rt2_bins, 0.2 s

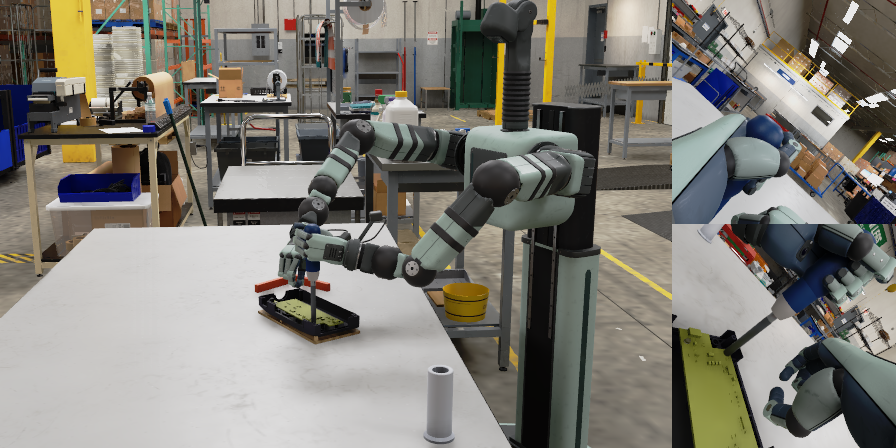R 660 48 86, 23 22 -95, 67 67 32, 4, tips 14 28 91, 15 51 92, 5 37 62, -8 34 56. L 666 74 215, 33 -93 15, -93 -35 -14, 0, tips 31 -54 86, 16 -29 64, 5 -27 62, -7 -24 58. Base. Camera 1300 1561 589, -43 -88 -22, -90 44 -1

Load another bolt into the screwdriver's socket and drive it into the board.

0 128 128 128 128 128 128 244 128 128 128 128 128 128 128 128 128 128 128 128 128 128 128 128 128 128 255 128 128 128 128 128 128 128 128 128 128 128 128 128 128 128
